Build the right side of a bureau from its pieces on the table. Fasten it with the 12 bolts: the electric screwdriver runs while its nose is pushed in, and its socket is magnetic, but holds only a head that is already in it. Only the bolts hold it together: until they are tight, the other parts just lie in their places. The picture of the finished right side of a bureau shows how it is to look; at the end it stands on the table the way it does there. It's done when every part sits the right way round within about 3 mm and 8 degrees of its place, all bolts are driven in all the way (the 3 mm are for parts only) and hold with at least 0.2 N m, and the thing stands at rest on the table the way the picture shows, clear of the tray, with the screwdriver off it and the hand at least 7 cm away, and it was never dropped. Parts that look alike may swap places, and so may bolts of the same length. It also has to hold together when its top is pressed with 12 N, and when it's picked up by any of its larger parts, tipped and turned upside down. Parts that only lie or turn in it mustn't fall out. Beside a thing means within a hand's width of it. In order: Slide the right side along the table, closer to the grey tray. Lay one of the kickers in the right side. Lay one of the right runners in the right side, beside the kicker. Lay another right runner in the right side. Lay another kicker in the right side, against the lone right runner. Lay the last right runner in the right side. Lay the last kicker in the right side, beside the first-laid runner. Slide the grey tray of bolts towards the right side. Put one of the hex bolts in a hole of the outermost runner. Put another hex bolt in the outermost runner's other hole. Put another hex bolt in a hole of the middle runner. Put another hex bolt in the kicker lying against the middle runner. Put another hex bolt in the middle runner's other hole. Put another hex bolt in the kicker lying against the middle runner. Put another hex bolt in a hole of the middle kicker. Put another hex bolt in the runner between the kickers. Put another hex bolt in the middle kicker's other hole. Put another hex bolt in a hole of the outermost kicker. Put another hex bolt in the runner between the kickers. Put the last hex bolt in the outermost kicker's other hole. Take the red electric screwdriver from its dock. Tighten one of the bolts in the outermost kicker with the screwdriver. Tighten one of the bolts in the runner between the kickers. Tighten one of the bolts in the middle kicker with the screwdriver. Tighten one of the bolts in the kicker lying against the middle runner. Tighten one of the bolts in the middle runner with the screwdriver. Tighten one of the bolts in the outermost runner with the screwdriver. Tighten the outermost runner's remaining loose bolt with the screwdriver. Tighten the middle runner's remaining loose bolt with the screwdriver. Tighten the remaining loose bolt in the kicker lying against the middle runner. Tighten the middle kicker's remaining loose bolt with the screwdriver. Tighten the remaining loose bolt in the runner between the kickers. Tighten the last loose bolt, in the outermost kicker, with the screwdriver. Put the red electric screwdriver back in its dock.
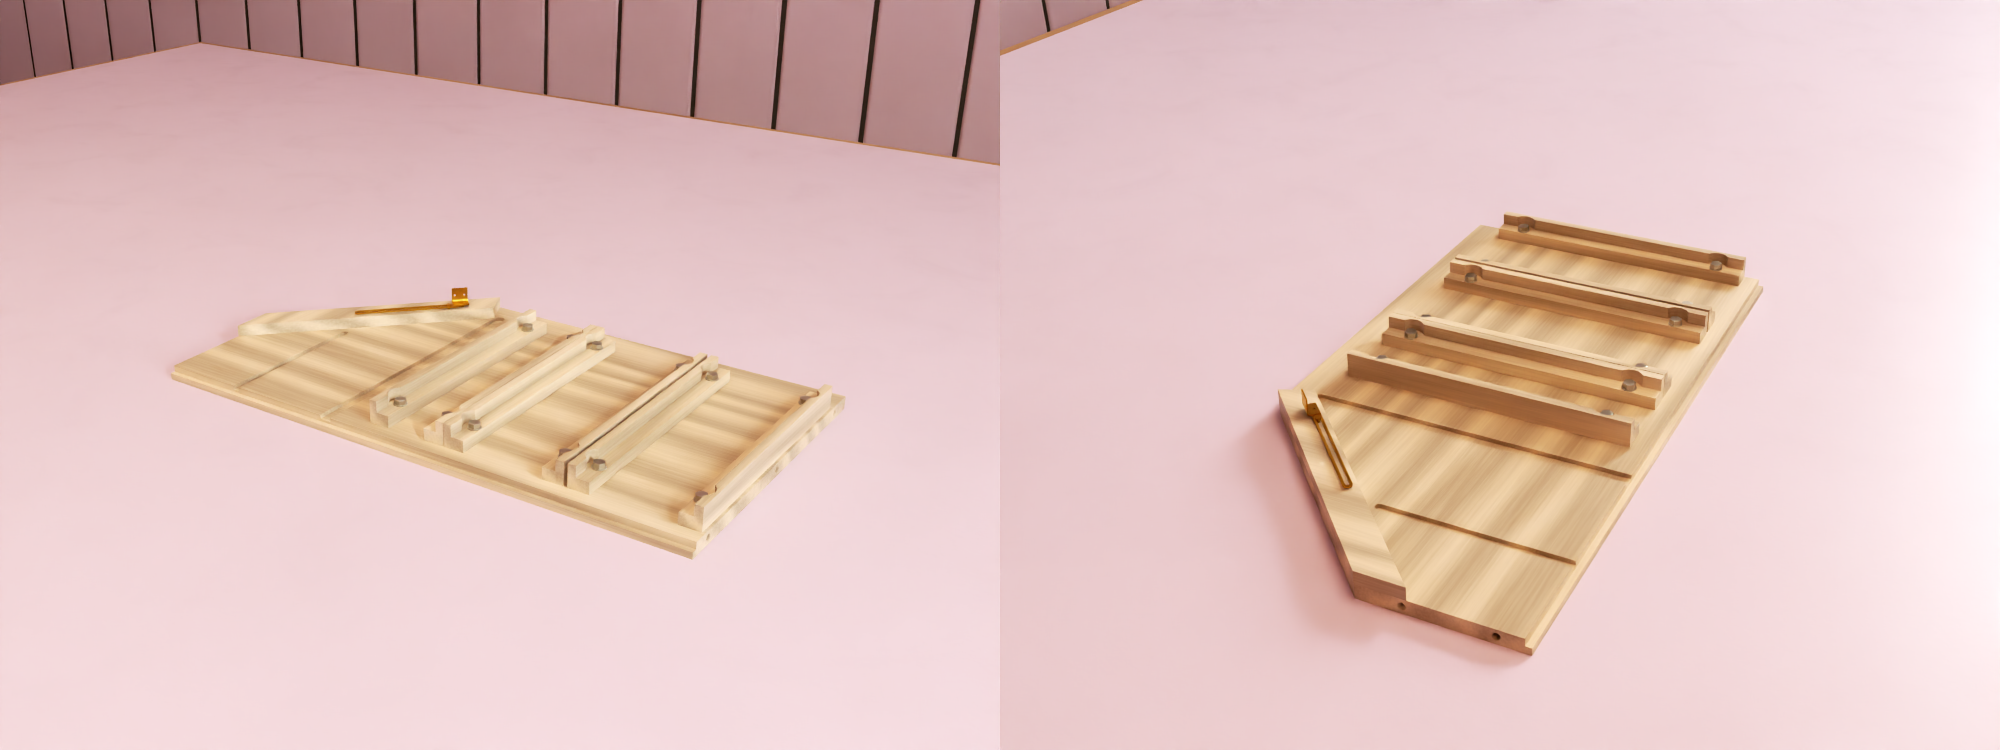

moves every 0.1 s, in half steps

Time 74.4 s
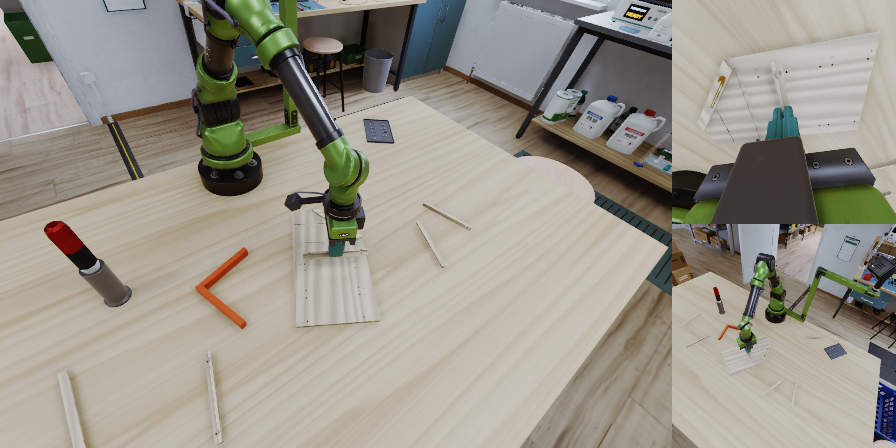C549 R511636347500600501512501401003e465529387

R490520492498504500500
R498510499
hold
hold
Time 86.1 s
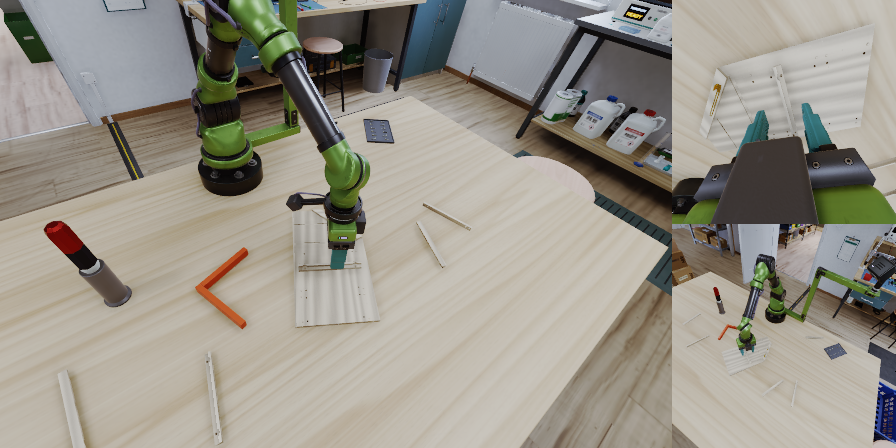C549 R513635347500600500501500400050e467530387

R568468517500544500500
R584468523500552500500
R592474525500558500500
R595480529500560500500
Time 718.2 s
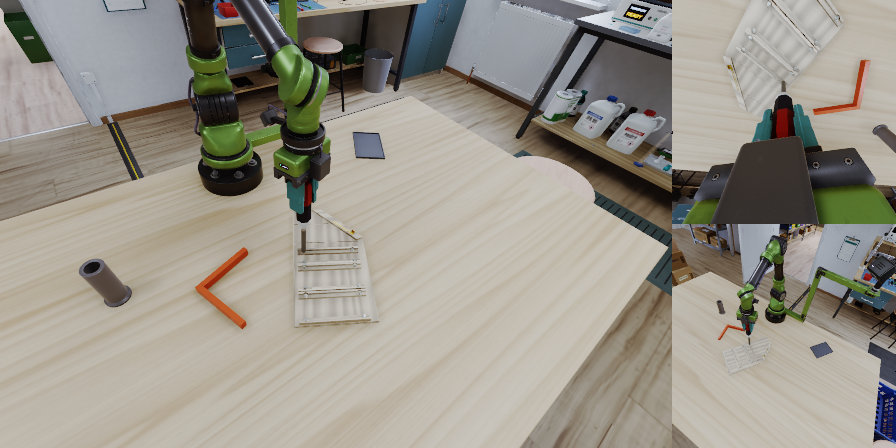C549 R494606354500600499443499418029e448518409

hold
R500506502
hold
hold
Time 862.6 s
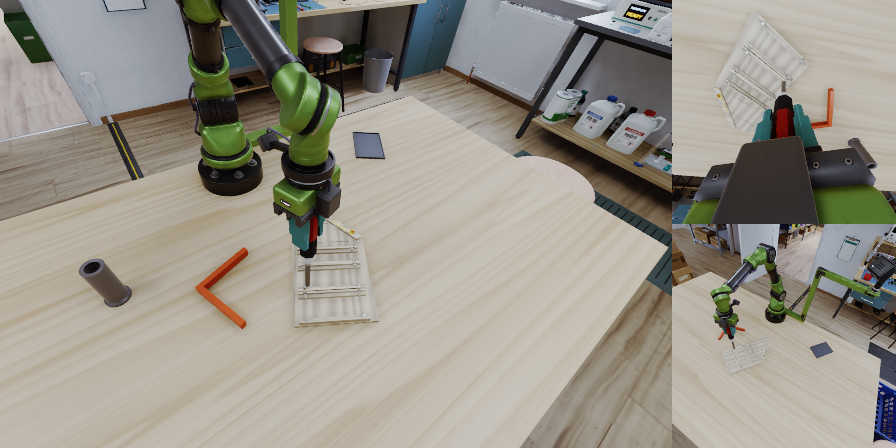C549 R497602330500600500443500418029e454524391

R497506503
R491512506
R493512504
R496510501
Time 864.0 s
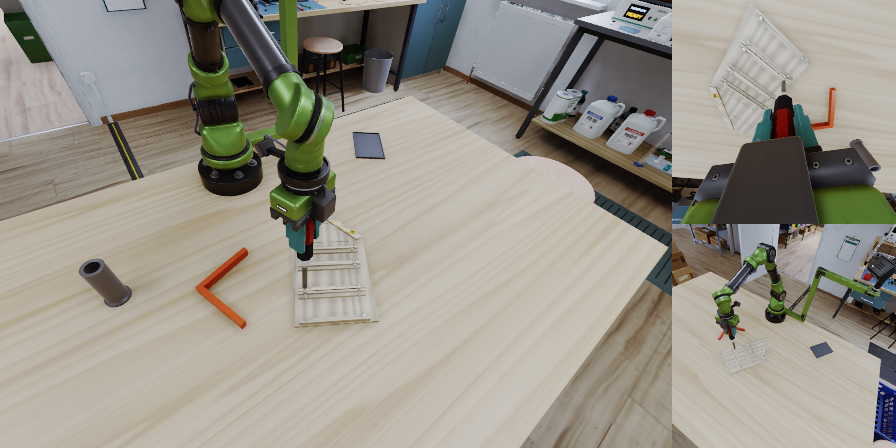C549 R496605331500600500443500418029e454523391

R500502500
R500504498
hold
R500504500
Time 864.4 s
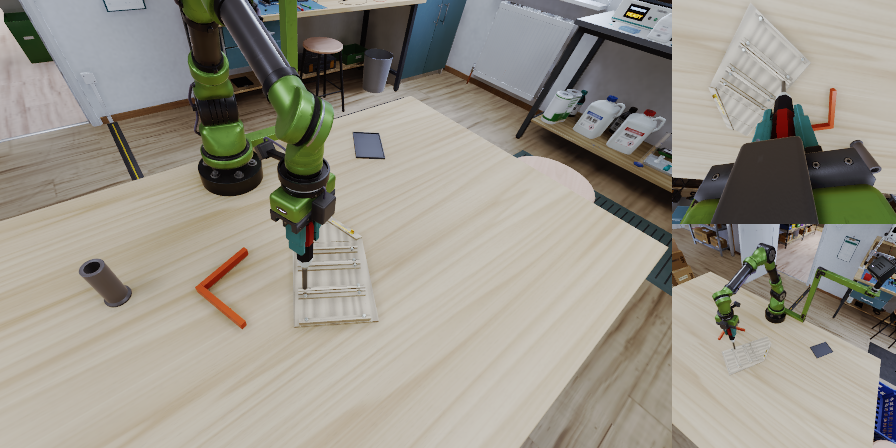C549 R496606330500600500443500418029e454524391

hold
R500502500
R500504500
hold
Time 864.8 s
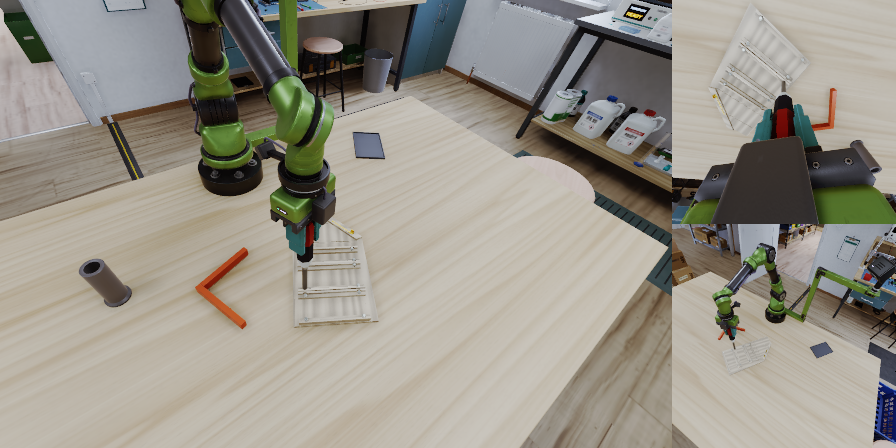C549 R496606331500600500443500418029e454524391

hold
R500504500
R500506500
hold
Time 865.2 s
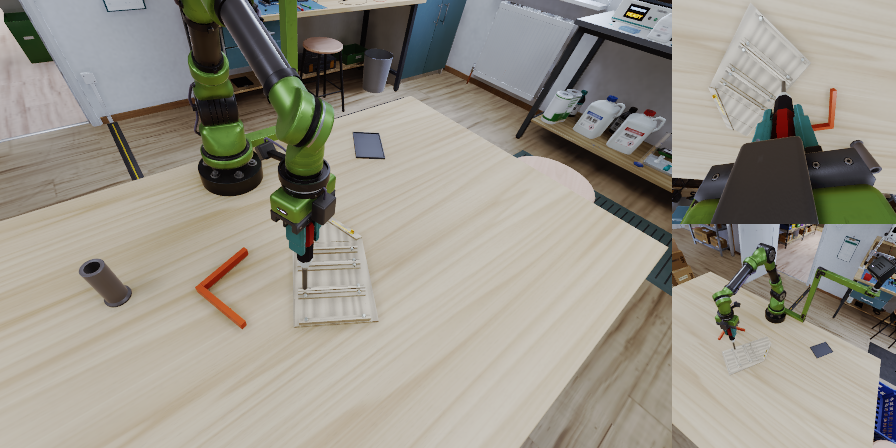C549 R496606331500600500443500418029e454524391

hold
hold
hold
hold
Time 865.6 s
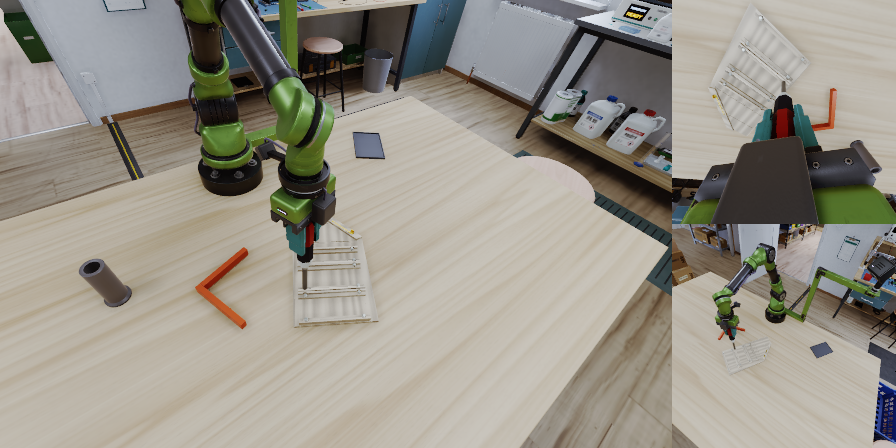C549 R496606331500600500443500418029e454524391

hold
hold
hold
hold
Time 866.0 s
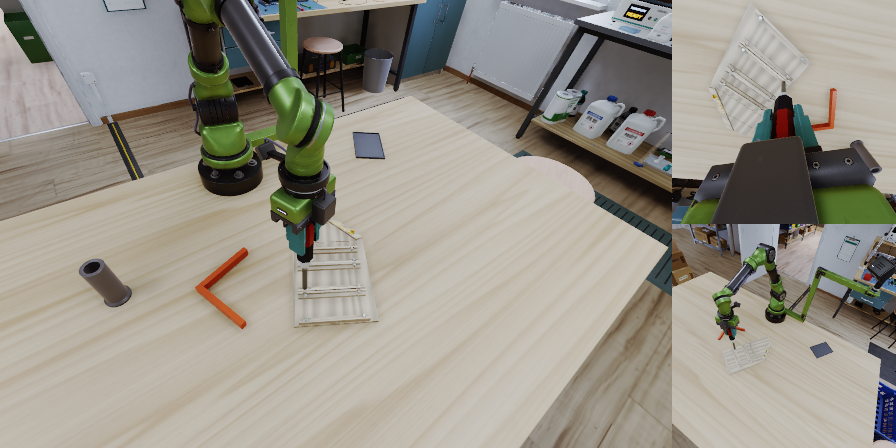C549 R496606331500600500443500418029e454524391

hold
R500506498
hold
hold
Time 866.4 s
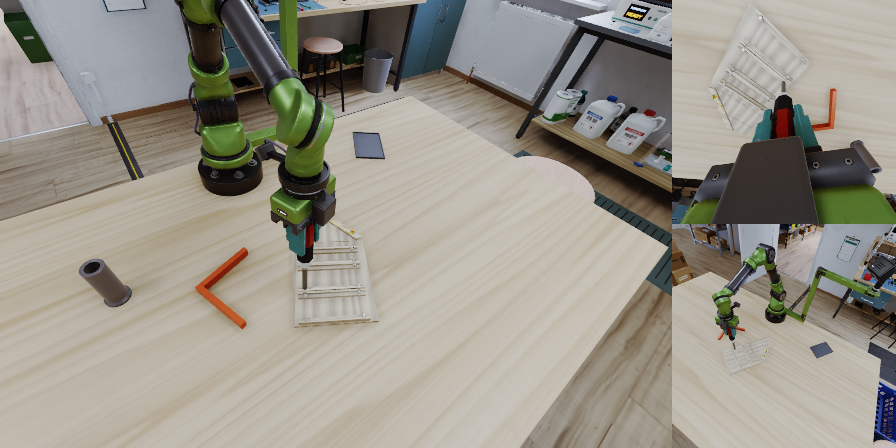C549 R496606330500600500443500418029e454524391

hold
R500506500
hold
R500506500
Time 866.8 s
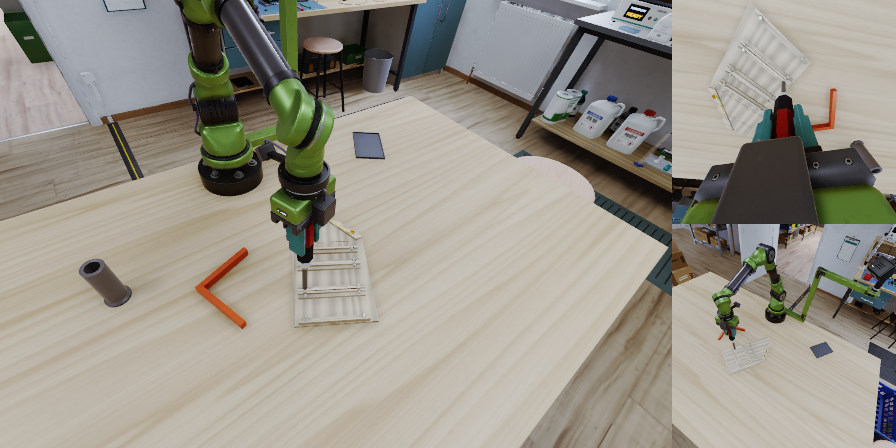C549 R496606330500600500443500418029e454524391

R500506500
hold
hold
hold
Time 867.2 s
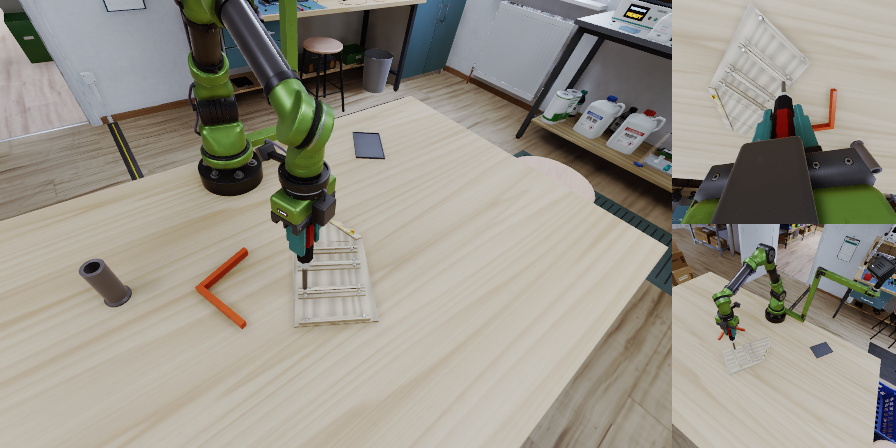C549 R496606330500600500443500418029e454524391

hold
hold
hold
hold
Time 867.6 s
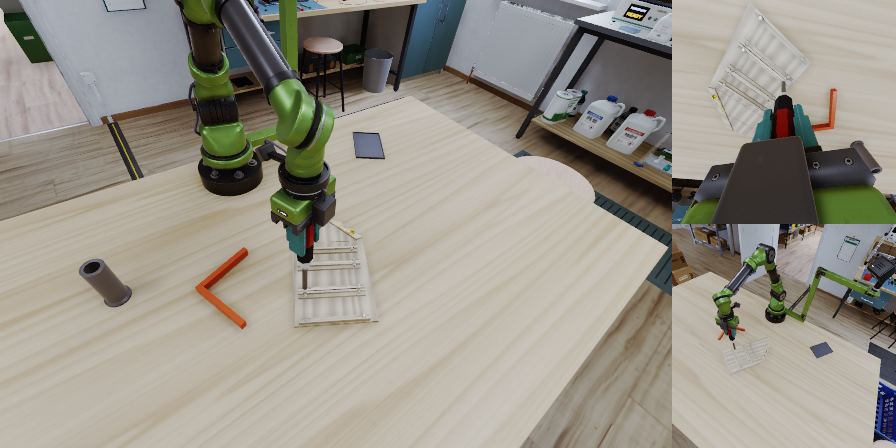C549 R496607330500600500443500418029e454524391

R500508500
R500510500
R500510500
R500510500
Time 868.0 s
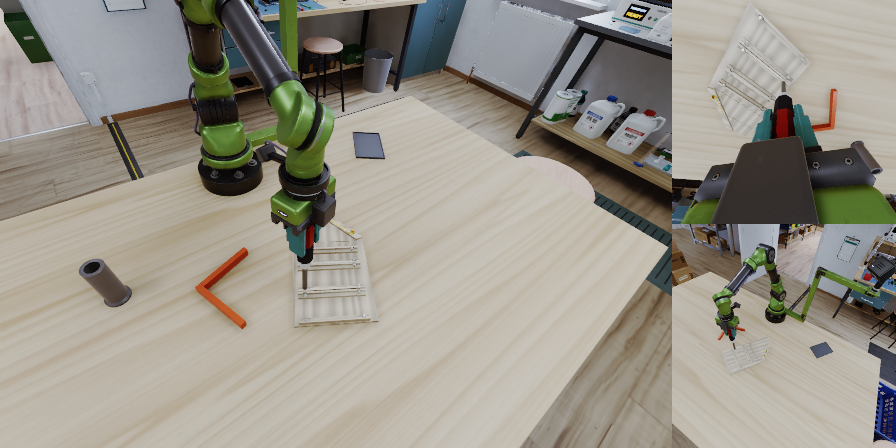C549 R496607330500600500443500418029e454524391

R500510500500500500500
hold
hold
hold
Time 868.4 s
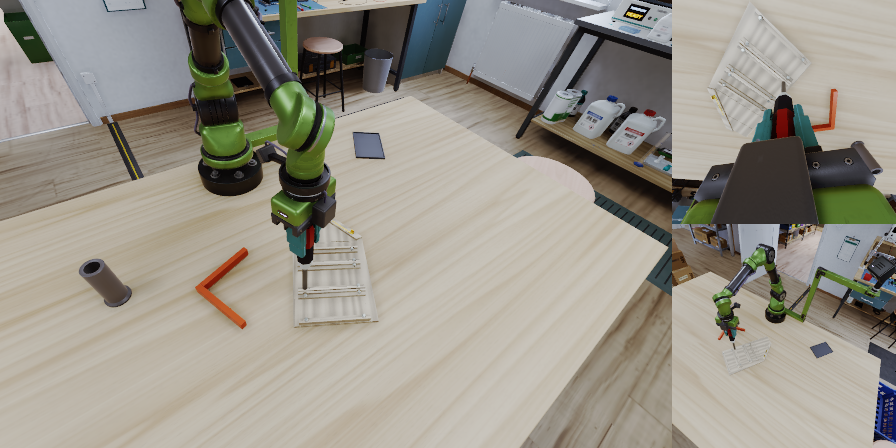C549 R496607330500600500443500418029e454524390

hold
hold
R500510502
hold
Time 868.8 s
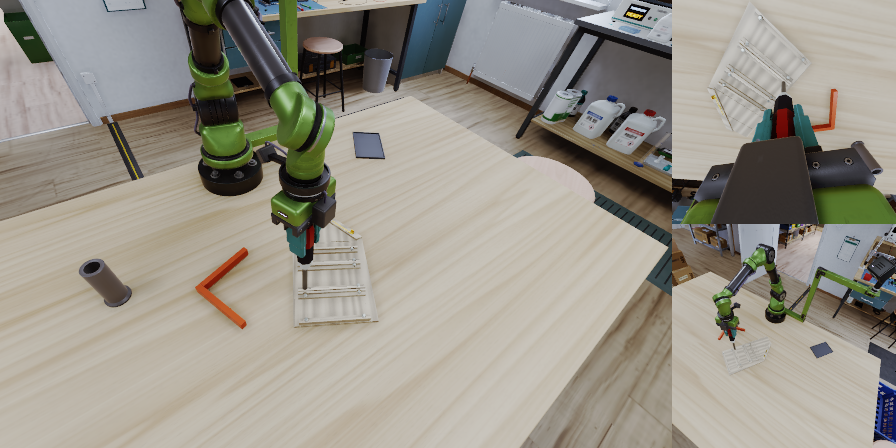C549 R496607330500600500443500418029e454524390

hold
hold
hold
hold
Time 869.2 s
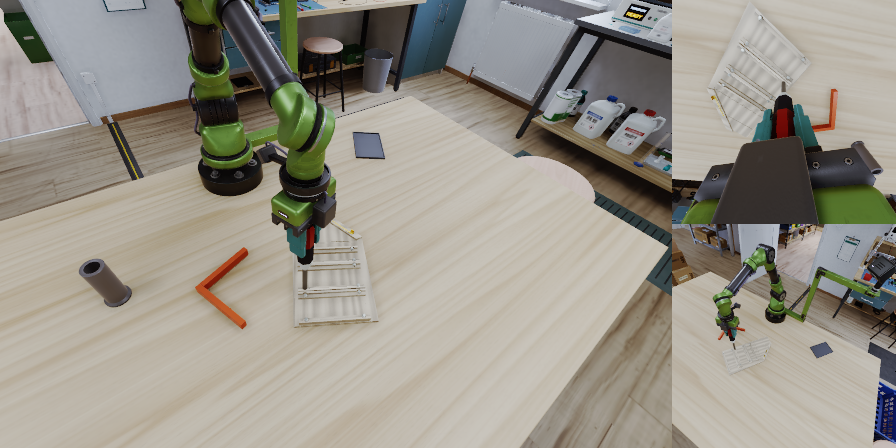C549 R496608331500600500443500418029e454524390

hold
R500510500
hold
hold
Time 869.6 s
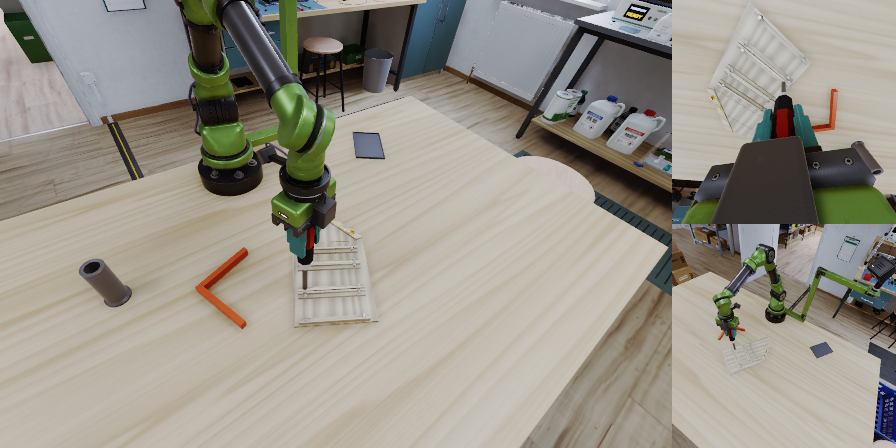C549 R496608330500600500443500418029e454524390

hold
hold
R498510500
hold
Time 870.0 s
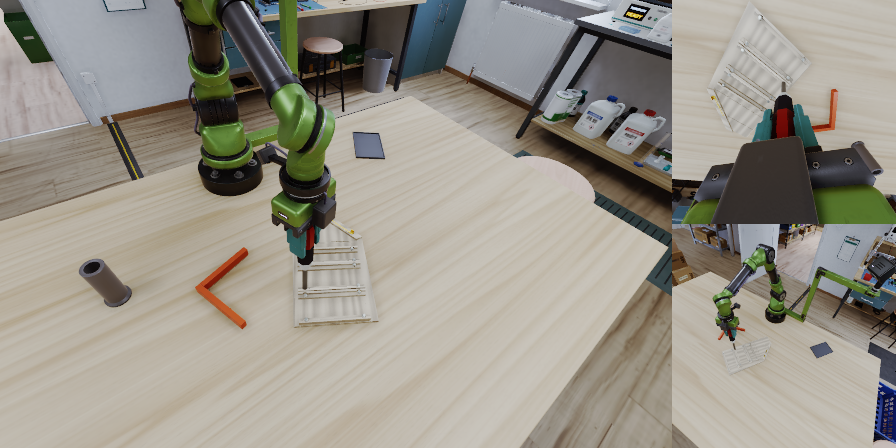C549 R496608330500600500443500418029e454524390

hold
hold
hold
hold
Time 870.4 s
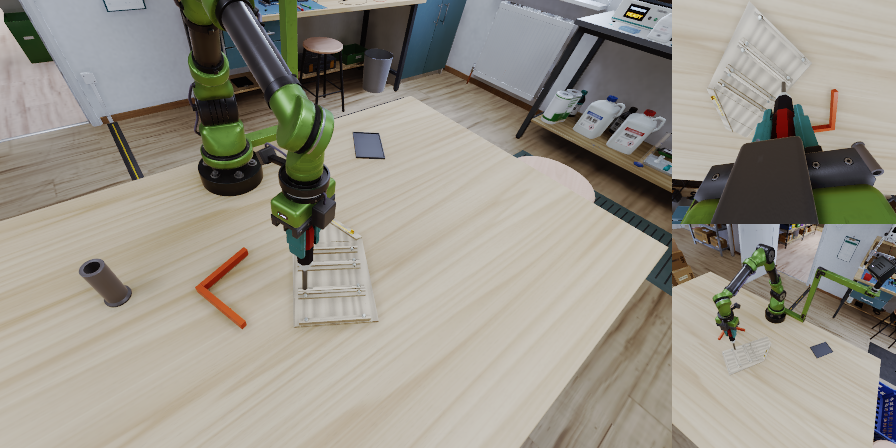C549 R496608330500600500443500418029e454524390

R500510502
hold
hold
hold
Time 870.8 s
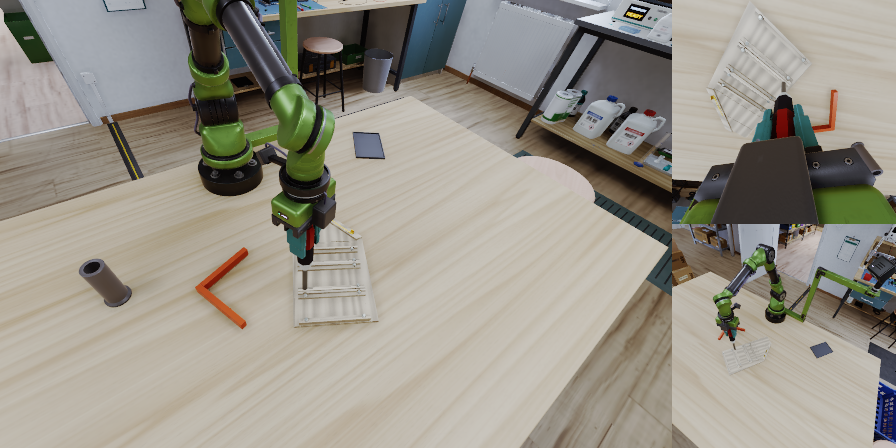C549 R496608331500600500443500418029e454524390

hold
hold
R498510500
hold
hold
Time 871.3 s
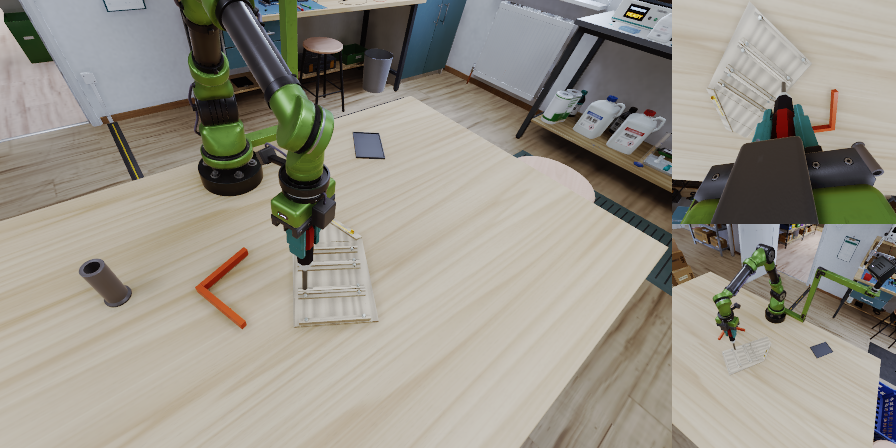C549 R496608330500600500443500418029e454524390

R500512500
hold
hold
R499512502
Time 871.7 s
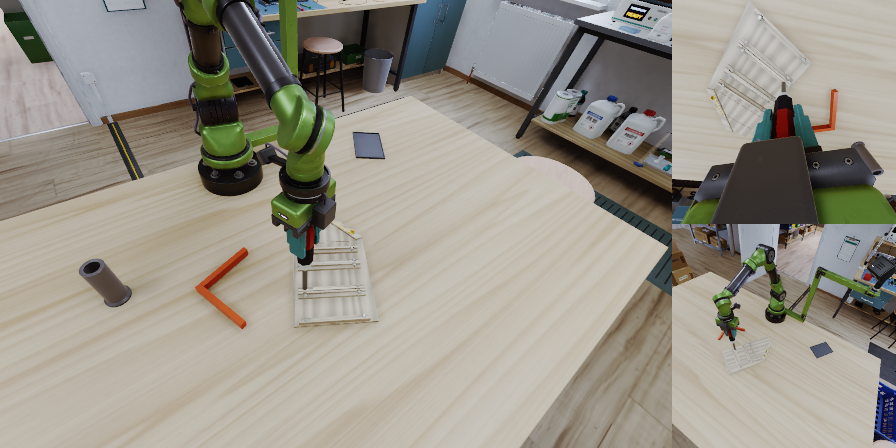C549 R496608330500600500443500418029e454524390

hold
hold
hold
R500510500
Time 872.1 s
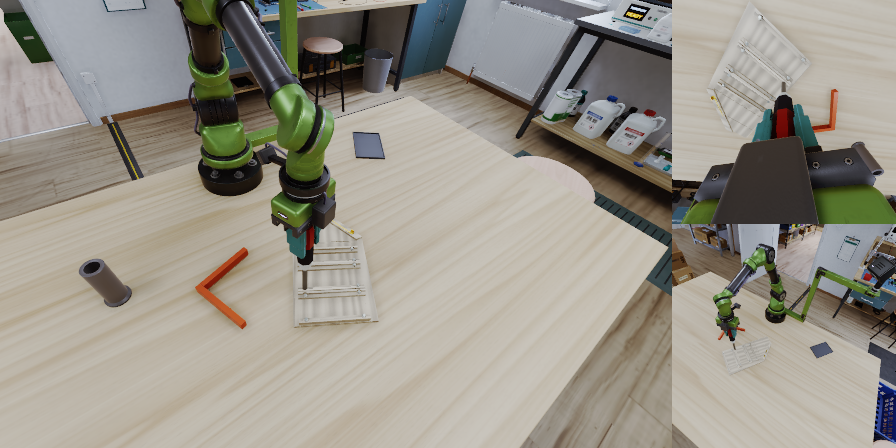C549 R496608331500600500443500418029e454524390

R500502502
R501494504498500500500
R505496511495500503500
R510502516491500506500
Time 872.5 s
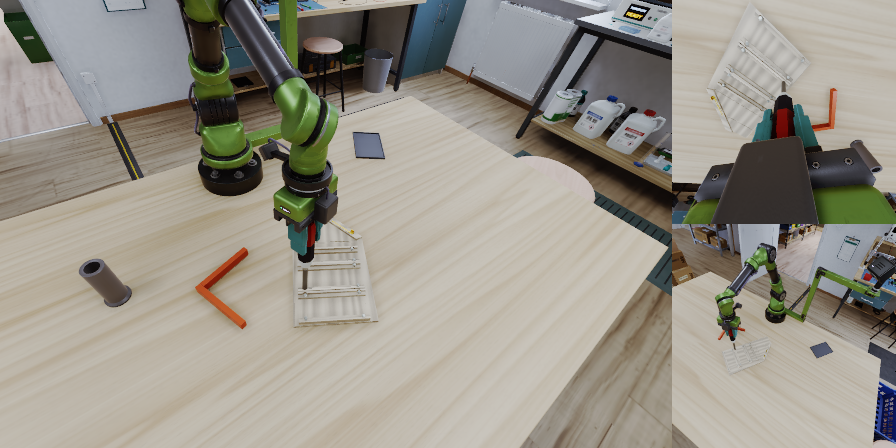C549 R497607332498600497443496418029e454523392

R515502521488500509500
R516504525486500511500
R519506526484500512500
R517508527484500512500
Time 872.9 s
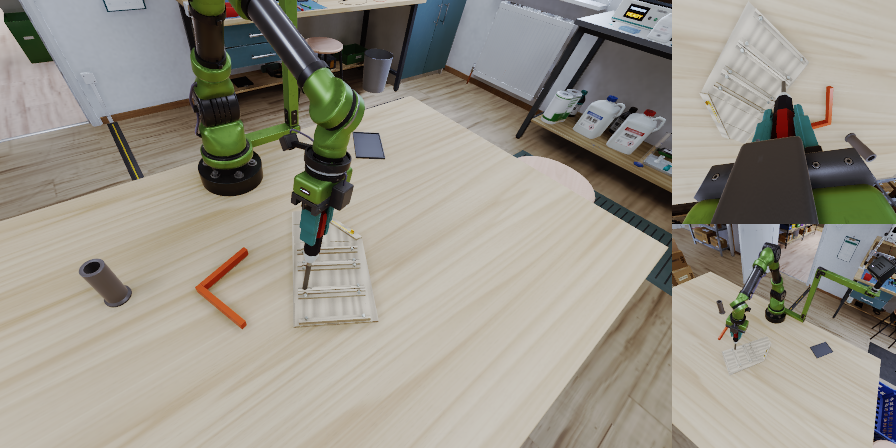C549 R500608337488598483444480420029e456522397

R517508527484500512500
R516510525486500511500
R516510523486500511500
R513510521488500509500
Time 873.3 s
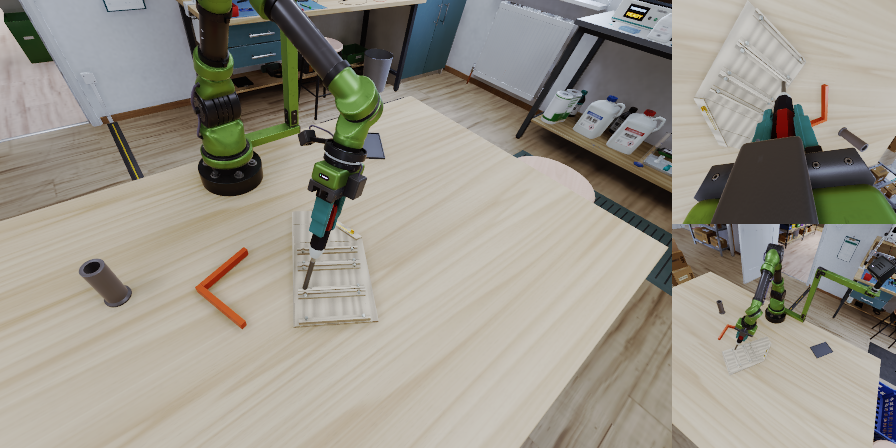C549 R504609342479593470447463424029e459522400

R510508516490500509500
R507504511493500506500
R504492507
R500480502504500499500
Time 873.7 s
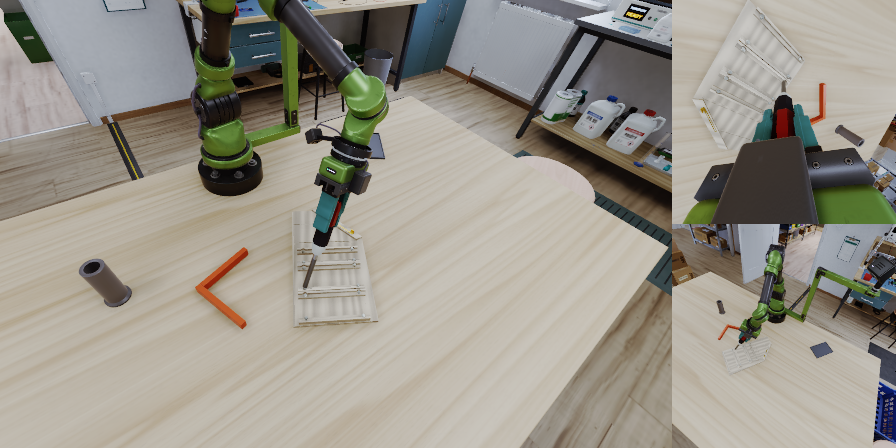C549 R505609344476591466448459425029e461522402

R494472483511500493500
R487470464520500487500
R483472453524500482500
R480478449526500481500
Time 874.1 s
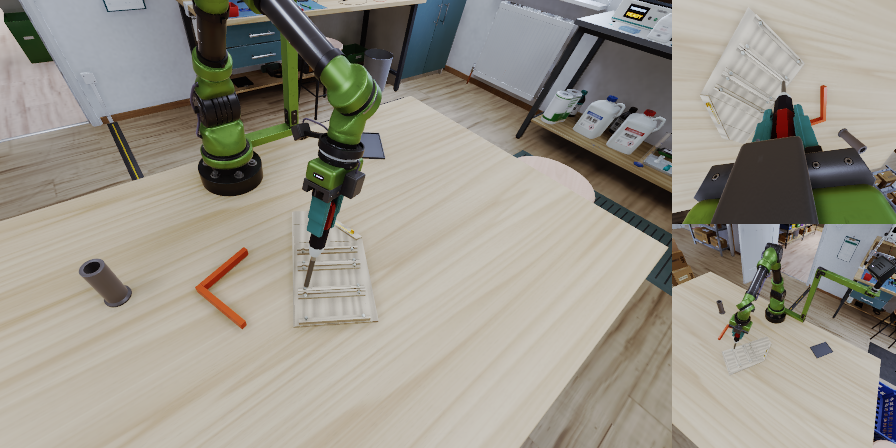C549 R502603336486597481444476420029e458522399

R477486446526500481500
R479492447526500481500
R484496459521500485500
R489498472514500489500
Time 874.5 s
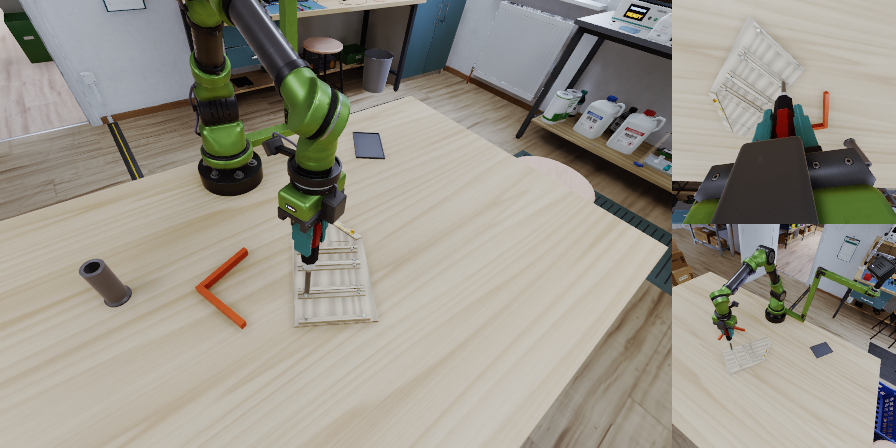C549 R498602326498600499443498418029e456525390

R494498485
hold
hold
hold
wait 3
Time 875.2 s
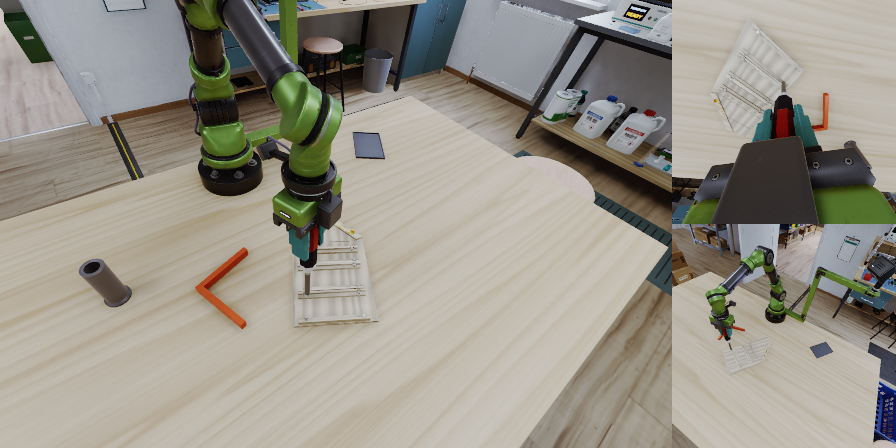C549 R498602325500600500443500418029e456526388

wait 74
R499502502
R495506503
R493510504
R495510503
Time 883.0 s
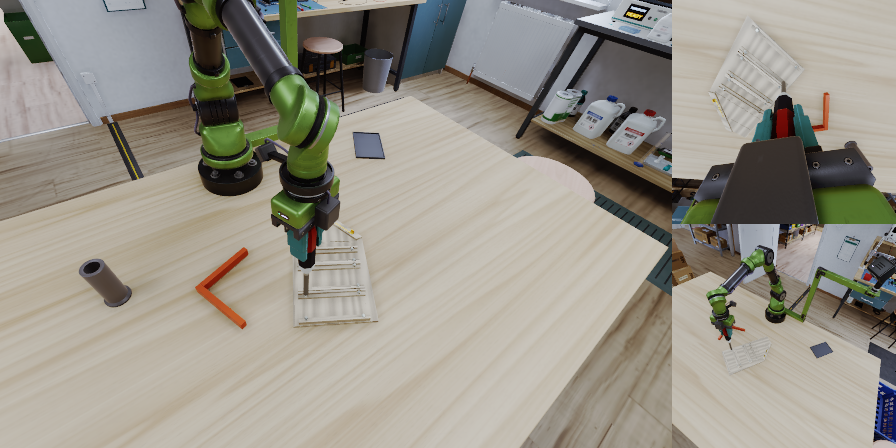C549 R497604326500600500443500418029e455525388

R498508500
hold
hold
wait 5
R500500502
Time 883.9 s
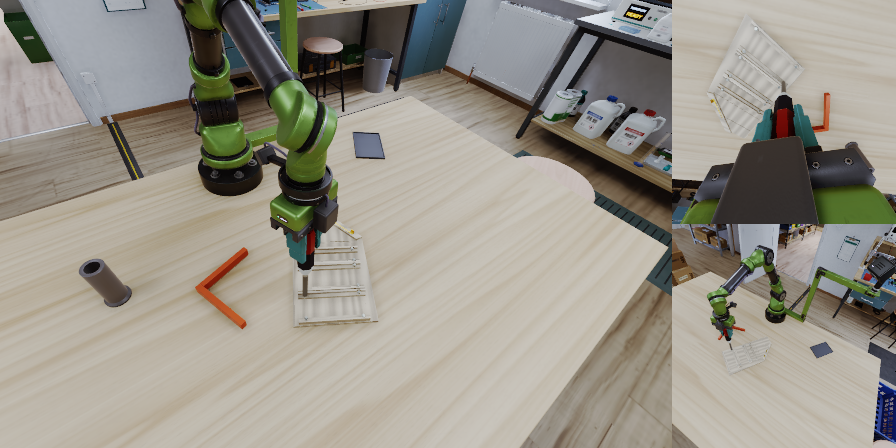C549 R496605326500600500443500418029e455525388

hold
R500502502
hold
R500502500
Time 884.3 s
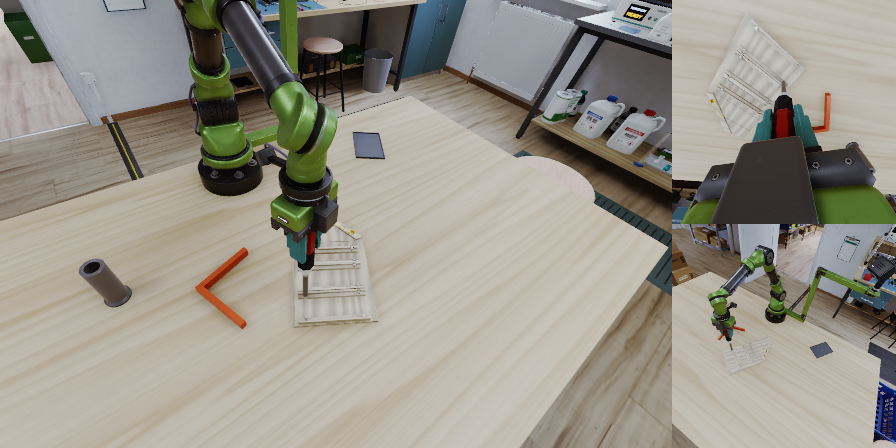C549 R497605326500600500443500418029e455525388

R500502500
R500502502
R500502502
hold
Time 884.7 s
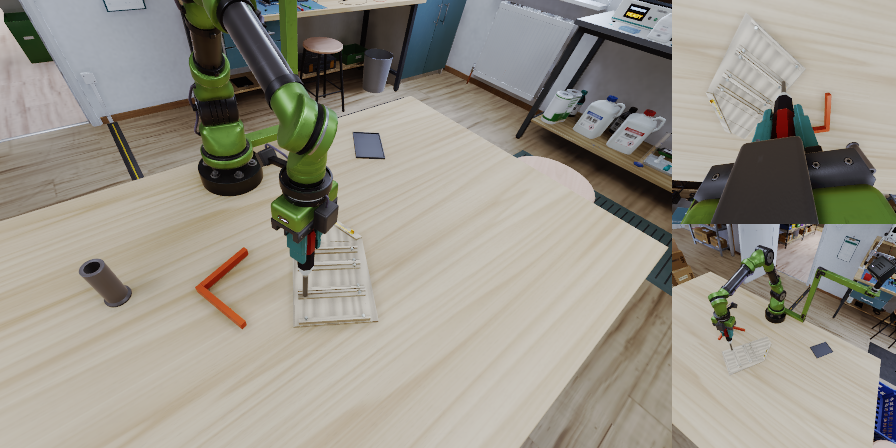C549 R497606326500600500443499418029e455525388

R499504502
hold
hold
R500506500502500500500
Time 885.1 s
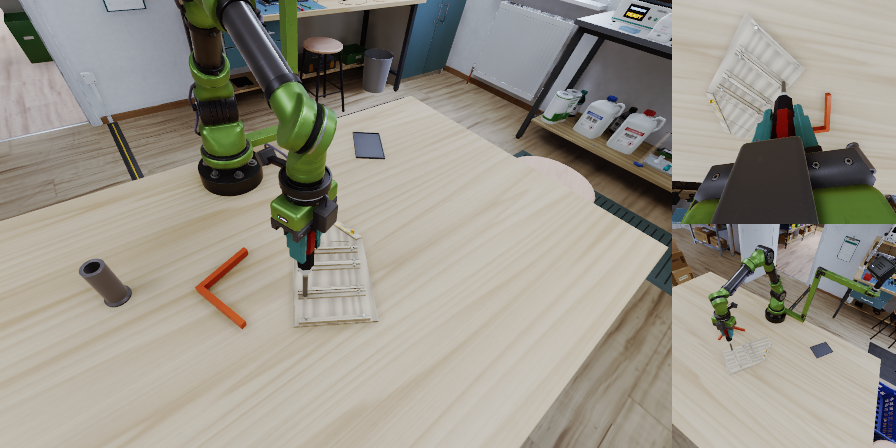C549 R496606327500600499443499418029e455525389

hold
hold
hold
hold
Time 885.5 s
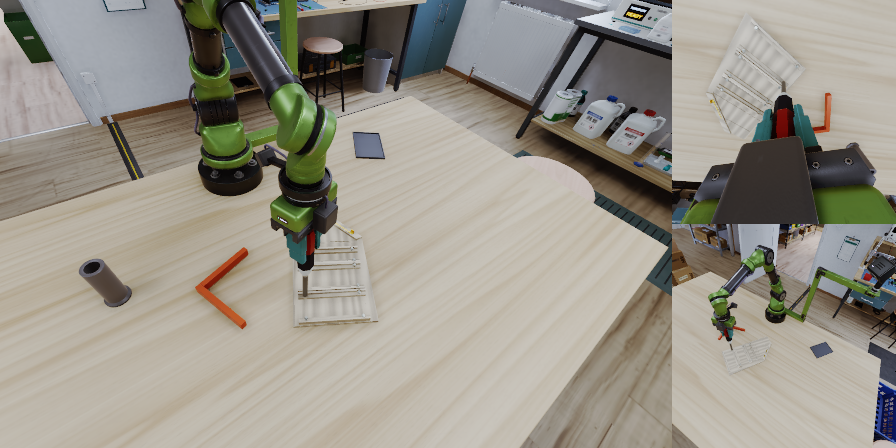C549 R496606326500600500443500418029e455525388

hold
hold
hold
hold
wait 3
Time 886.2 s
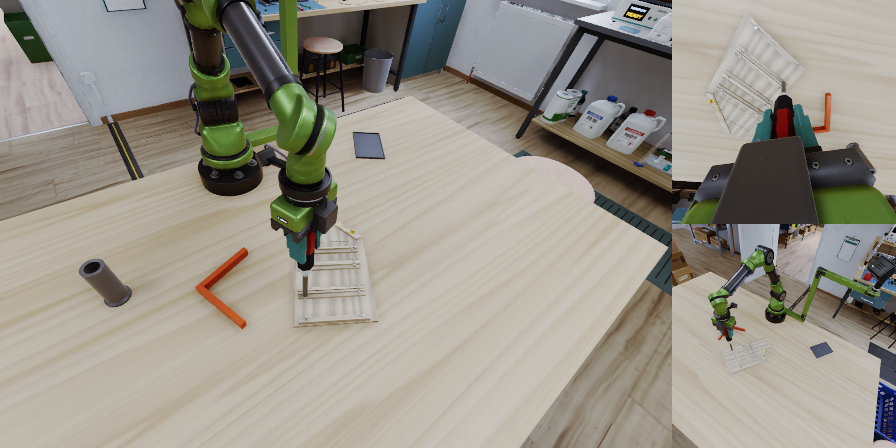C549 R496606326500600500443500418029e455525388

R499506502
hold
hold
R500508502
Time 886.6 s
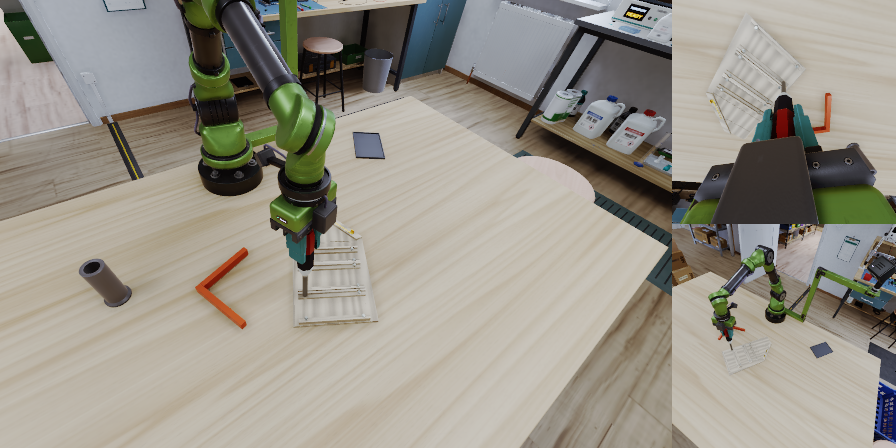C549 R496606326500600499443500418029e455525389

hold
hold
hold
R499508502
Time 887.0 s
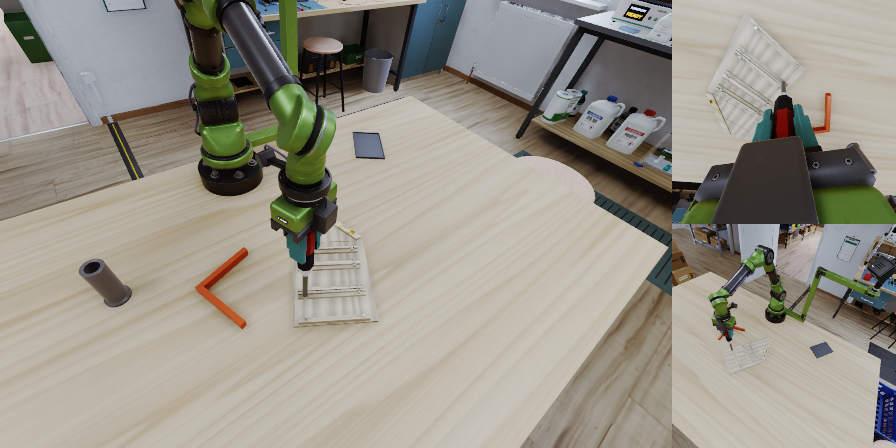C549 R496606326500600499443499418029e455525388

hold
hold
hold
hold
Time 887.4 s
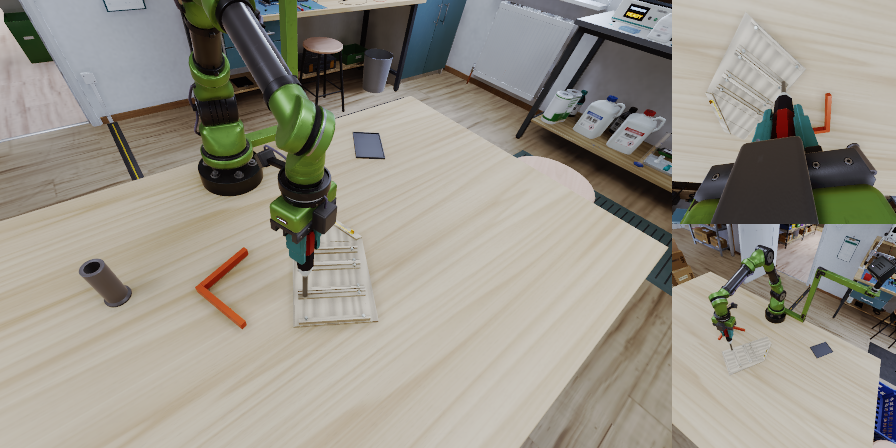C549 R496606326500600499443500418029e455525389

hold
hold
R500508500
R500510498
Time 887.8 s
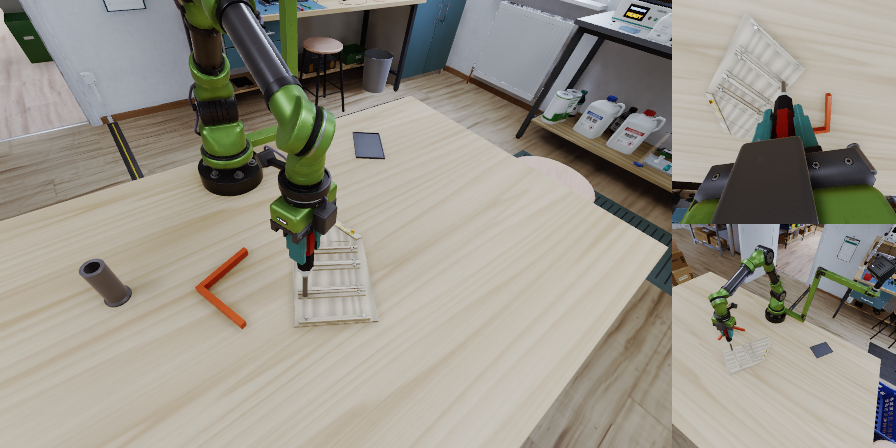C549 R496607326500600500443500418029e455525388

R500510498
R500510498
R500512500
hold
